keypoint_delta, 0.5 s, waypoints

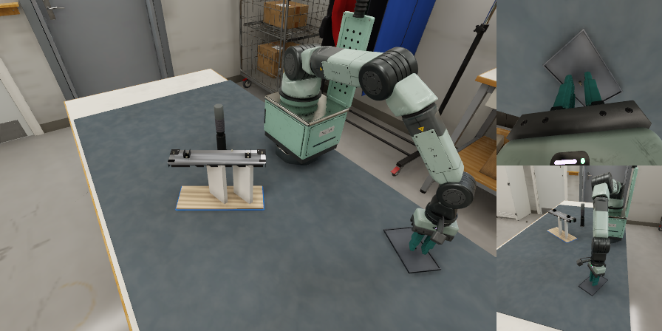R 501 690 450, -3 100 -6, -94 0 35, 22. Camera 1482, 0 65 76, 100 0 0

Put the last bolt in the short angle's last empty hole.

R501507500505500500495500500
